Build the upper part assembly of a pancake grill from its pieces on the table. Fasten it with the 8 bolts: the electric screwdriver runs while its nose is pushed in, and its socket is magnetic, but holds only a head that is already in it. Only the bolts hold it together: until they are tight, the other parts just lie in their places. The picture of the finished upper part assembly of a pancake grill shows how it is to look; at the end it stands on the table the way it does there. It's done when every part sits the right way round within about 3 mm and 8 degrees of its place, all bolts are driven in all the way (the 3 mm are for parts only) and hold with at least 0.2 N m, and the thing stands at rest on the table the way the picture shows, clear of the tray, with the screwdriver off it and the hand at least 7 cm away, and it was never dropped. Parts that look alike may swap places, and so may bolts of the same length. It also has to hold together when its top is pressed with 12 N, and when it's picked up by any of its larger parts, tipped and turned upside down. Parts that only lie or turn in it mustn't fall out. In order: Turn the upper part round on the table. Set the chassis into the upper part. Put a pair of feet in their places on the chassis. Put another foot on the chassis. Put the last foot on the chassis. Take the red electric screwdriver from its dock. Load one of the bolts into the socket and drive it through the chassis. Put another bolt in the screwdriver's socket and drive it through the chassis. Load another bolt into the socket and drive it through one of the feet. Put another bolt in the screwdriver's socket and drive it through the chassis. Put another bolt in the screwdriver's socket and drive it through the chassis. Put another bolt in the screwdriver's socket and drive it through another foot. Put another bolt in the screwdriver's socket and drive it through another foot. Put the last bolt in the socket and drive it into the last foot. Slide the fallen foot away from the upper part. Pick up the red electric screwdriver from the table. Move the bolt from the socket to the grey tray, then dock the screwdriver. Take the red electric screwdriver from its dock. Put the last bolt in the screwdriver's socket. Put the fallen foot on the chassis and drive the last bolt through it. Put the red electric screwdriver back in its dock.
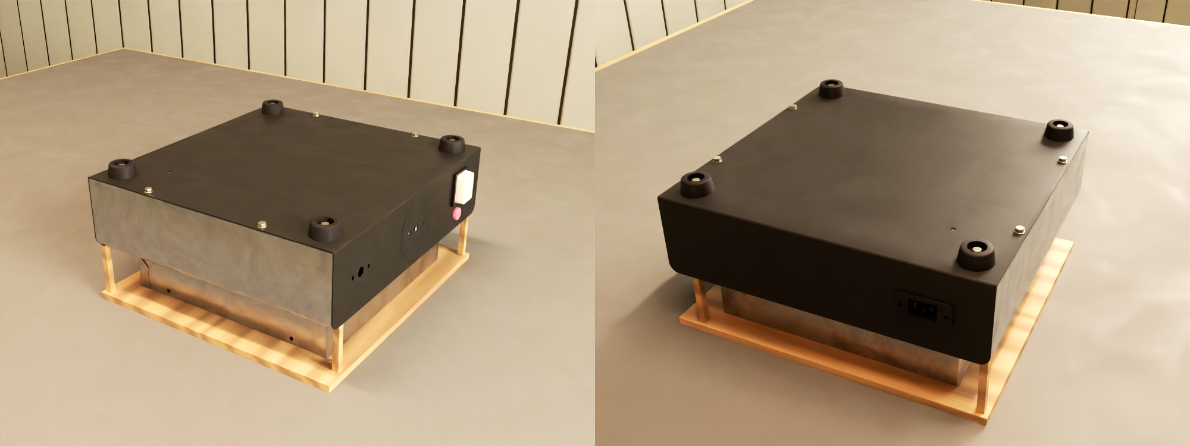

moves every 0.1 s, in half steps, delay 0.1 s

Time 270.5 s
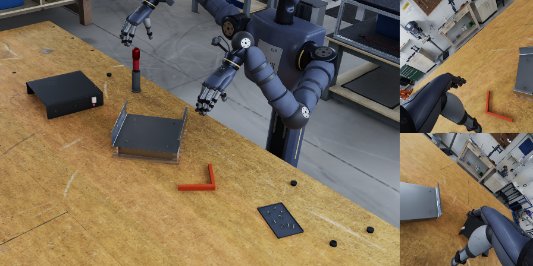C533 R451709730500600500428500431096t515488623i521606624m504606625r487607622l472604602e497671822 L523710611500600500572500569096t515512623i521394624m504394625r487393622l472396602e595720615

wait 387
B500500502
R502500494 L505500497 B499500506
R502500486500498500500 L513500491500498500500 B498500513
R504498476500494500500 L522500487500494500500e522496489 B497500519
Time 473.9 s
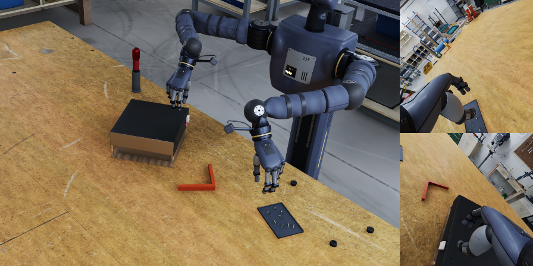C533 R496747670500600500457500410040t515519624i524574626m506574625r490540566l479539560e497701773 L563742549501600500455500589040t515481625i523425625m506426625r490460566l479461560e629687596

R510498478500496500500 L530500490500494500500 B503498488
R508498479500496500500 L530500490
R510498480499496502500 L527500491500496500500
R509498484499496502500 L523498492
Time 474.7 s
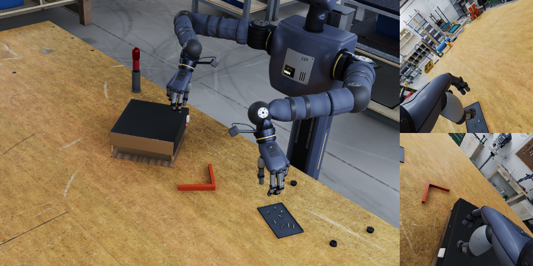C533 R497746666499600500459500409040t515519624i524574626m506574625r490540566l479539560e495701768 L566742547500600500453500588040t515481625i523425625m506426625r490460566l479461560e632687592

R501500498500498500500 L504500499
R501500498 L504500499
hold
B500500500
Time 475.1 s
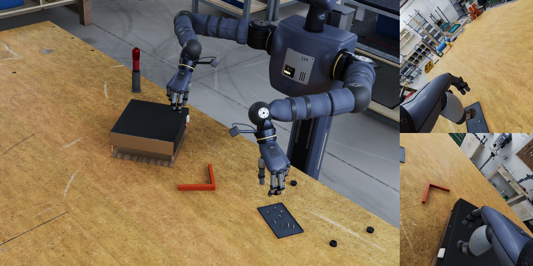C533 R497746666499600500459500409040t515519624i524574626m506574625r490540566l479539560e495701768 L567742547500600500453500588040t515481625i523425625m506426625r490460566l479461560e632687592

hold
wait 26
R497500503500502500500 L504502499
R493500509498506499500 L513508499
R487500517494510498500 L526516497500498500500
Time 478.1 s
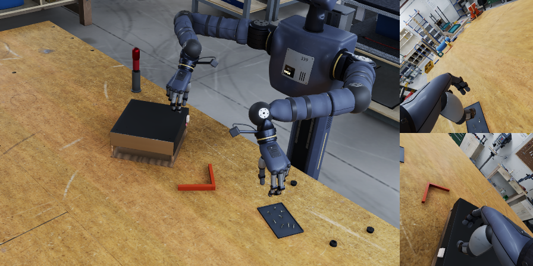C533 R497747666499600500458500409040t515519624i524574626m506574625r490540566l479539560e495701769 L567742546500600500453500588040t515481625i523425625m506426625r490460566l479461560e632687592

R480502528493516496500 L543526493
R473504538491524495500 L559536489500498500500
R466504547487530494500 L572544487500496500500
R463502552487532494500 L579550484500496500500
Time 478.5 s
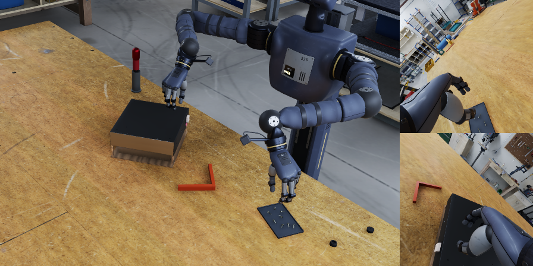C533 R492747673502600494446496416040t515519624i524574626m506574625r490540566l479539560e498702776 L577749545501600500451500587040t515481625i523425625m506426625r490460566l479461560e641689589

R461500551487532494500 L581552485500496500500e569514490
R461502551487532494500 L582552487500496500500
R461506551487532494500 L582552487500496500500
R463506552487532494500 L582552487500496500500
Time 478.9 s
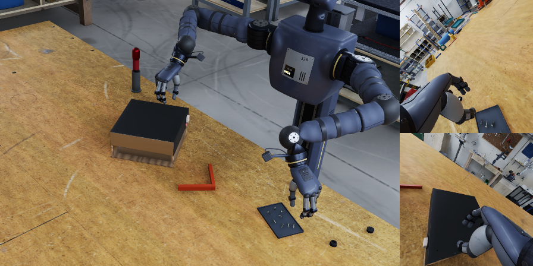C533 R483748684503599483427491432040t515519624i524574626m506574625r490540566l479539560e504702788 L595760542500600500449500586040t515481625i523425625m506426625r490460566l479461560e655693587

R462504554487532494500 L580548489500496500500
R460504553485532494500 L577548490500496500500
R458504553485534494500 L578550488500496500500e554514507
R458504553487534494500 L572548489500496500500
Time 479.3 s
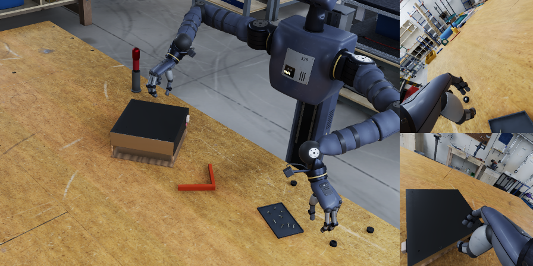C533 R475749694503596472413489453040t515519624i524574626m506574625r490540566l479539560e512700798 L612771540500600500446500584040t515481625i523425625m506426625r490460566l479461560e669697587

R463504552487532494500 L559538489500496500500
R465504551487532494500 L544528491
R465504551487532494500 L528516495
R463504552488532492500 L513508497
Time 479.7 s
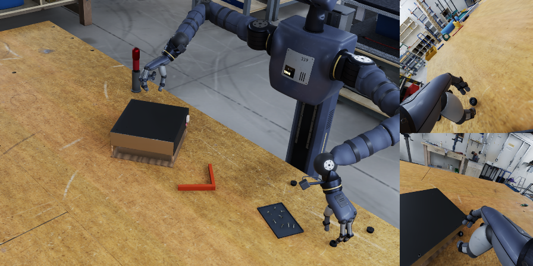C533 R467749705499593462403489477040t515519624i524574626m506574625r490540566l479539560e518699805 L624778537500600500444500583040t515481625i523425625m506426625r490460566l479461560e678700589

R461506551487532494500 L504504499
R464508548487532494500e519504515
R469514537489528495500
R473522524491522495500 L500498500
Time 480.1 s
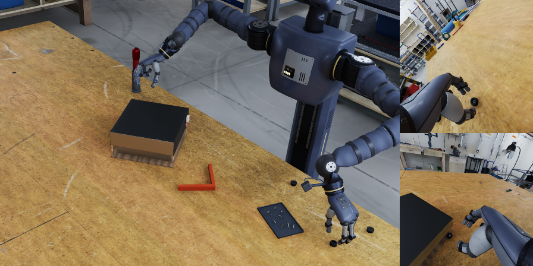C533 R459751715493589454400493501040t515519624i524574626m506574625r490540566l479539560e523699809 L625779537500600500444500583040t515481625i523425625m506426625r490460566l479461560e679701589

R479534507495516496500
R487546488496510499500
R488556474
R493562467
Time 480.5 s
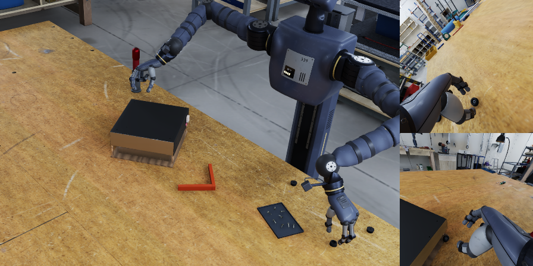C533 R455759715490587451401495511040t515519624i524574626m506574625r490540566l479539560e521700807 L625779537500600500444500583040t515481625i523425625m506426625r490460566l479461560e679701589

R493560465
R494556467
R493548471
R494540476
